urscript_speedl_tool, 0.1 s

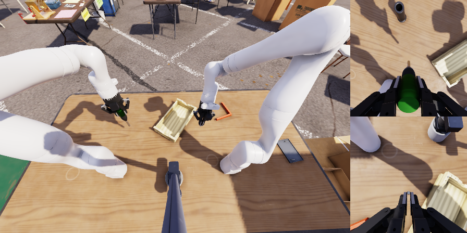R 160 649 380, -8 93 -34, -100 -8 1, 6. L -289 546 381, -1 100 0, 93 1 37, 32. Camera 1573, 0 84 54, 100 0 0

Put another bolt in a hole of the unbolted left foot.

speedl(in_tool([0.023, 0.205, 0.056, 0.05, 0.43, 0.13]), a=5) # right
rq_move(255) # right
speedl(in_tool([0.000, 0.000, 0.000, 0.00, 0.00, 0.00]), a=5) # left
rq_move(255) # left
